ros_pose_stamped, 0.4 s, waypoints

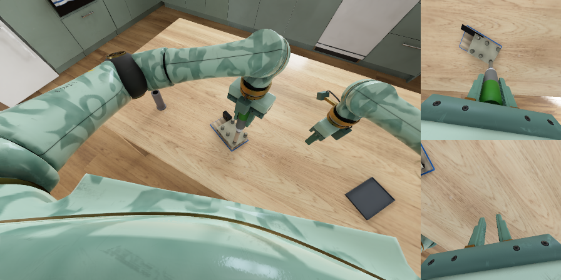R 441 -300 122, 0 0 -100, 66 -75 0, 23. L 416 -36 208, -1 1 -100, -48 -88 -1, 32. Base. Camera 125 12 601, 45 9 -89, 19 -98 0
right_pose: {position: {x: 0.4405, y: -0.2997, z: 0.1223}, orientation: {x: -0.937, y: -0.350, z: 0.002, w: 0.001}}
right_gripper: {position: 0.0234}
left_pose: {position: {x: 0.4163, y: -0.0357, z: 0.2077}, orientation: {x: -0.969, y: 0.249, z: 0.005, w: 0.006}}
left_gripper: {position: 0.0315}
base: {forward: 0.0000, left: 0.0000, turn_left: 0.000}

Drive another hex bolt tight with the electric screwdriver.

right_pose: {position: {x: 0.4407, y: -0.2996, z: 0.1223}, orientation: {x: -0.937, y: -0.350, z: 0.002, w: 0.001}}
left_pose: {position: {x: 0.4178, y: -0.0364, z: 0.2021}, orientation: {x: -0.969, y: 0.249, z: 0.003, w: 0.002}}
left_gripper: {position: 0.0003}
base: {forward: 0.0000, left: 0.0001, turn_left: 0.000}
